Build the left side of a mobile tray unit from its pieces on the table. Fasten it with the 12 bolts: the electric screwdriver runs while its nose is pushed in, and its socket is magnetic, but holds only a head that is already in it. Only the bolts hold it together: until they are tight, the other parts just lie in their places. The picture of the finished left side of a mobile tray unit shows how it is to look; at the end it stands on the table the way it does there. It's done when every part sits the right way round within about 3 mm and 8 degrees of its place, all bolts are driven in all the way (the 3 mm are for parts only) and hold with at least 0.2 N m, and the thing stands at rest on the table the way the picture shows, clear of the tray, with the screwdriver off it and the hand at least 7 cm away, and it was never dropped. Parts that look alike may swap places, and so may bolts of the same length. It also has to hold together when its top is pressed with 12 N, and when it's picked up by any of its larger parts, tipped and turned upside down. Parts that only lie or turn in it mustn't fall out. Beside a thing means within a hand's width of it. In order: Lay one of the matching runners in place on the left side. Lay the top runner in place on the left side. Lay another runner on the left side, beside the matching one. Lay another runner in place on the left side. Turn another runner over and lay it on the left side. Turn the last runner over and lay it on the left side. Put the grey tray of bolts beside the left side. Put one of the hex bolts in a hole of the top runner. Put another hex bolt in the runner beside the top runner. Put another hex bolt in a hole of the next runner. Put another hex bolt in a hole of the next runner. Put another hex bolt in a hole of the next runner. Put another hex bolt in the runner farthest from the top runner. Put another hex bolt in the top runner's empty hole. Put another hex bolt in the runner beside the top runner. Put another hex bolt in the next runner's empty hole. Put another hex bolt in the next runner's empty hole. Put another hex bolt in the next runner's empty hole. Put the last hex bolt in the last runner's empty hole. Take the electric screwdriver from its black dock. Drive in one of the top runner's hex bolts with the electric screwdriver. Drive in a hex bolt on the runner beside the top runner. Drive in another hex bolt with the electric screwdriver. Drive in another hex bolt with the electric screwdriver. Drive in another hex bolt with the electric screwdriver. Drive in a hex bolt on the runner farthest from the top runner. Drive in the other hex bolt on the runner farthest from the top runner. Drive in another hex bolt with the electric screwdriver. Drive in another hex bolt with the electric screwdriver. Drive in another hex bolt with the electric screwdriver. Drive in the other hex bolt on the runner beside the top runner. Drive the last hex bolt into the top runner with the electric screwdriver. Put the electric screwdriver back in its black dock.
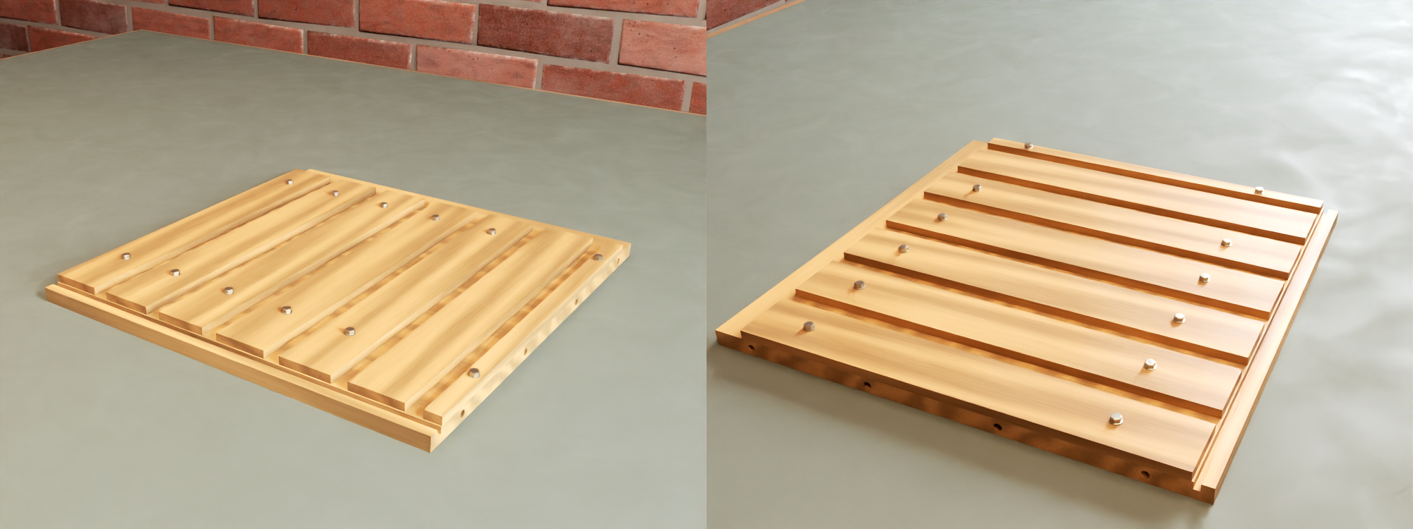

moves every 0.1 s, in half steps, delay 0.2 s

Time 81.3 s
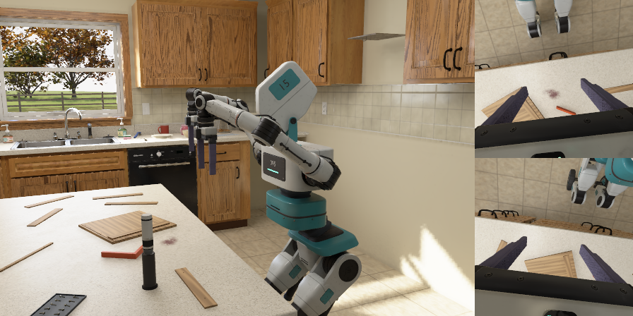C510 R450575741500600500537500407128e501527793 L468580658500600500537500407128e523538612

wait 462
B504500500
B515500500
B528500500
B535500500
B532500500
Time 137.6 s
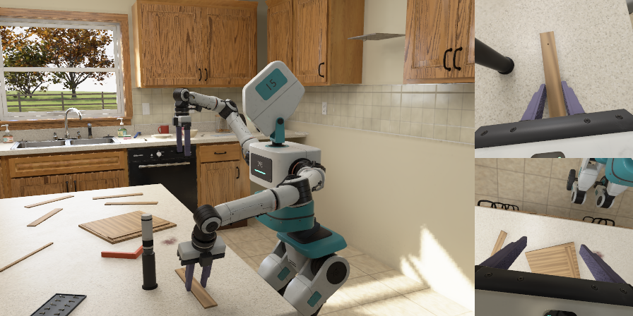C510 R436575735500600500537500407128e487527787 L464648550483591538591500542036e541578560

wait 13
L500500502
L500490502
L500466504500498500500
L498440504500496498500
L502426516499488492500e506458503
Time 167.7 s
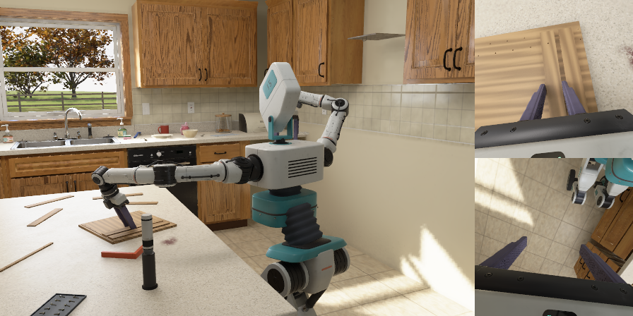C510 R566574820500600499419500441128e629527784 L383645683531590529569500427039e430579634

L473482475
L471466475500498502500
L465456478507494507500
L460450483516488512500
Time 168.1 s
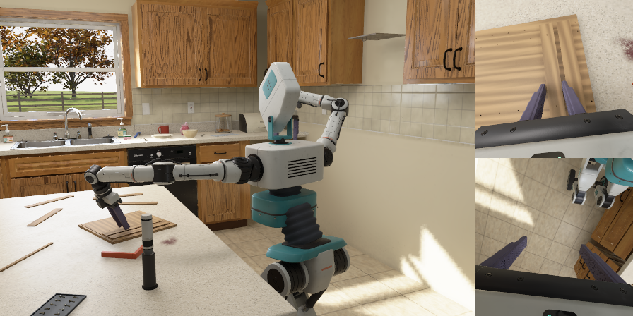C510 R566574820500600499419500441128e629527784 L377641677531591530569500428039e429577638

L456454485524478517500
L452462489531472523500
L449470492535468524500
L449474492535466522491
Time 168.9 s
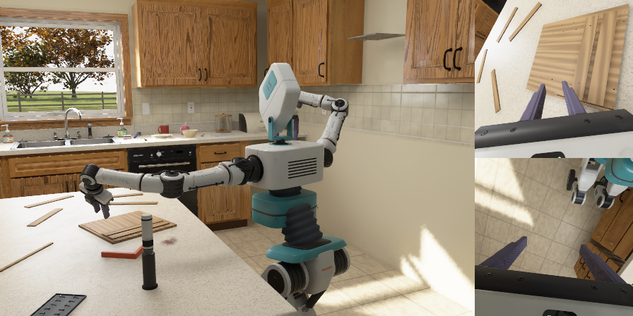C510 R566575820500600499419499441128e629528784 L355626672484570570585545473018e440588619

L452492485533458510500
L452494485533456508500
L454498481533456504500
L453496479533456504500
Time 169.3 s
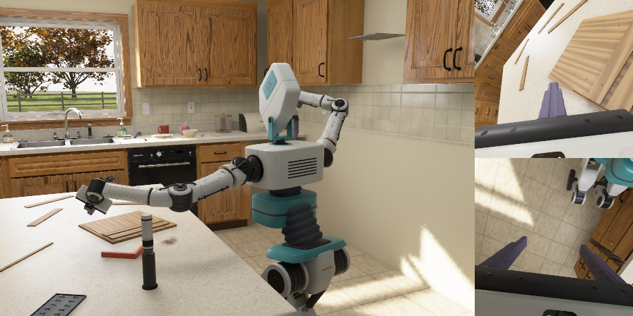C510 R566574820500600499419500441128e629527784 L345624669456549575583554514000e449597611

L453498479530456502500e529536489
L455498479528454501500
L457498477528454499500
L459498475528454497500
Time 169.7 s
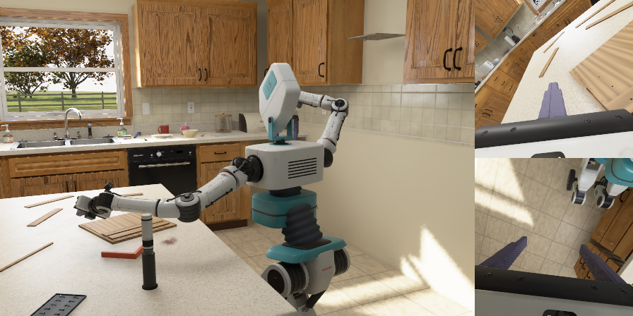C510 R566574820500600499419500441128e629527784 L334623665431531565571547553000e455604608

L465500478522460495500
L478500486512474497500
L485498490508482499500
L487500489508486499500
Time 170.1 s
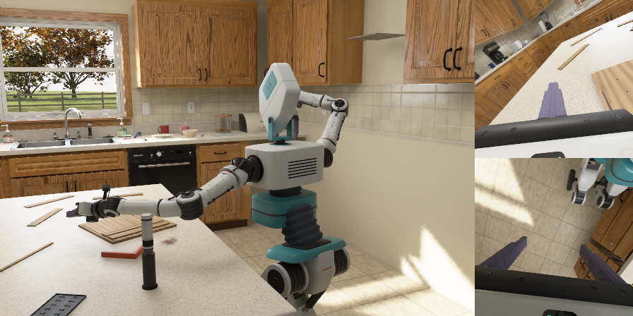C510 R566574820500600499419500441128e629527784 L327623660415525547553534577000e456599606

L487500491508486499500
L487498491506486499500
L489500495506486497500
L485504492510482497500
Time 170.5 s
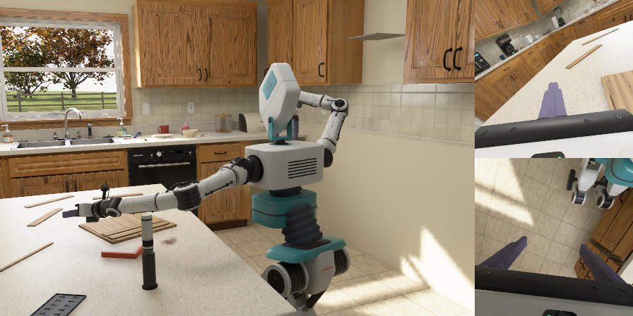C510 R566574820500600499419500441128e629527784 L324623658411523539545529585000e453590607

L483508490509480495500
L482508486509478495500
L482508486509476495500
L476512481511470495500
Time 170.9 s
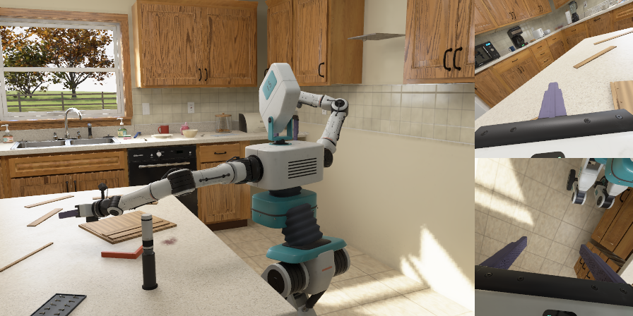C510 R566574820500600499419500441128e629527784 L321623656407523527532521592000e448579611

L469518475515458490500
L466526472517452488500
L468532469516450486500
L468534469514450486500
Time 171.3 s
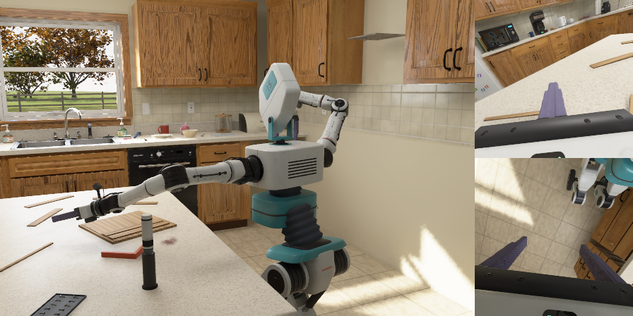C510 R566574820500600499419500441128e629527784 L314627651404528502505509599000e440579618

L471536473514450484500
L478538480511458487500
L484540488507470491500
L489532491505482495500
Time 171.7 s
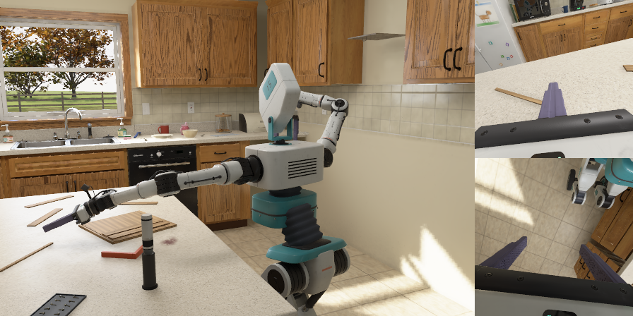C510 R566574820500600499419500441128e629527784 L308636645412540472470501595000e432588632

L496524496
L500514498500498500500
hold
hold
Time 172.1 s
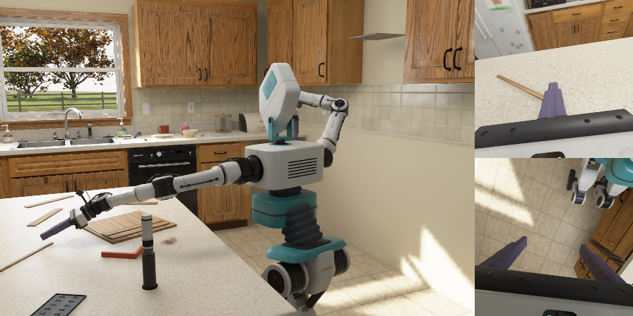C510 R566574820500600499419500441128e629527784 L307642644416542466462499593000e429592637

hold
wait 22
L498504500
L498510500
L498516500
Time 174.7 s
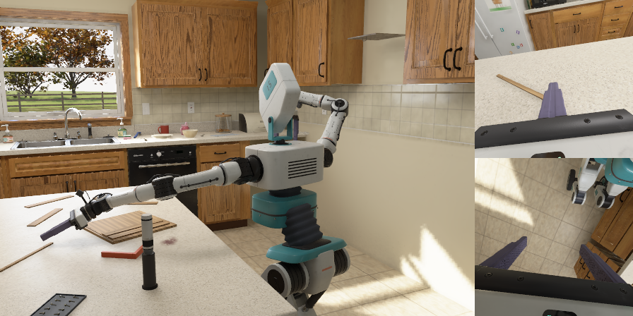C510 R566574820500600499419500441128e629527784 L307642644416542466462500593000e429592638

L498520500
L498518500
L500514500
L504510498
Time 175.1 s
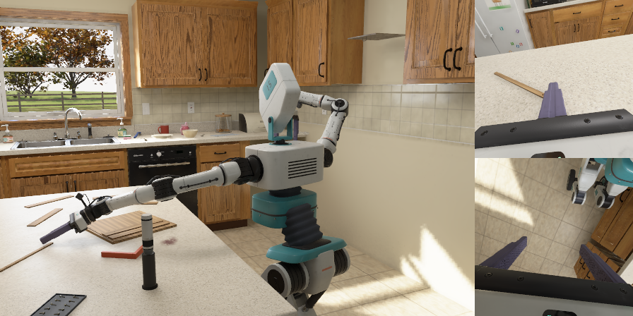C510 R566574820500600499419500441128e629527784 L306646644416542466463499593000e429594639

L508506497
L516506496
L527508493
L535508492
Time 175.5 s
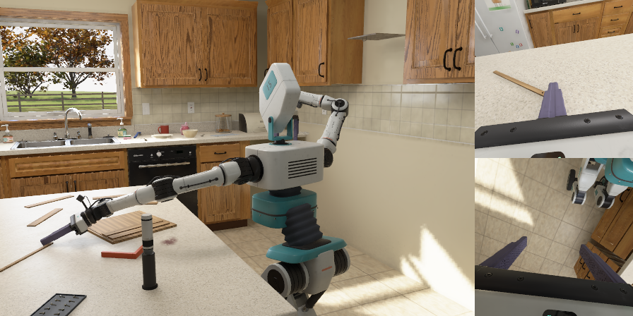C510 R566575820500600499419500441128e629527784 L307646644416542466463499593000e429593638

L539508489
L541508489
L543510485
L540510483
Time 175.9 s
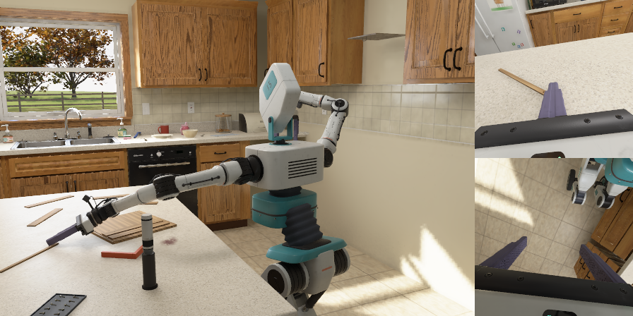C510 R566575820500600499419499441128e629527784 L315646642415541466463499593000e432589630

L540510483
L542510481
L540512481
L540512479
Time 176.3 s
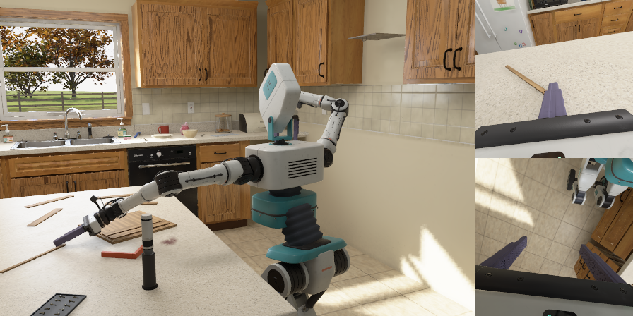C510 R566575820500600499419499441128e629527784 L323646638415541467463499593000e436584624

L540512477
L539512473
L537510474
L537512470
